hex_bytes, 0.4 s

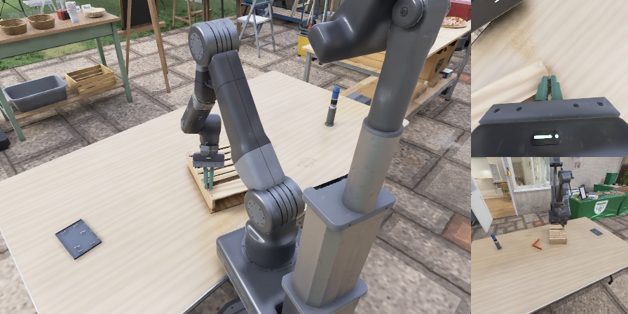R -100 786 855, -4 89 -45, -100 -4 1, 6. Base. Camera 1645, 0 61 79, 100 0 0

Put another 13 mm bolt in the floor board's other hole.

7F5803811800800800FFF800800800
